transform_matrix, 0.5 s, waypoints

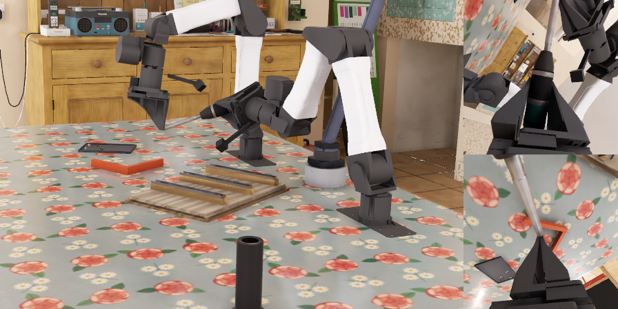R 329 -266 112, 17 9 -98, 49 85 16, 1. L 196 -196 160, 18 -98 9, 45 16 88, 34. Camera 938 1542 473, -40 -89 -22, -92 40 2
right matrix: -0.854 0.492 0.167 0.329 0.510 0.855 0.093 -0.266 -0.097 0.165 -0.982 0.112; gripper: 0.001
left matrix: 0.873 0.455 0.177 0.196 0.113 0.163 -0.980 -0.196 -0.474 0.876 0.091 0.160; gripper: 0.034

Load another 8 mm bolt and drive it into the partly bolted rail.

right matrix: -0.852 0.491 0.180 0.328 0.512 0.855 0.089 -0.266 -0.110 0.168 -0.980 0.118; gripper: 0.000
left matrix: 0.875 0.451 0.176 0.195 0.113 0.162 -0.980 -0.196 -0.470 0.878 0.091 0.160; gripper: 0.024
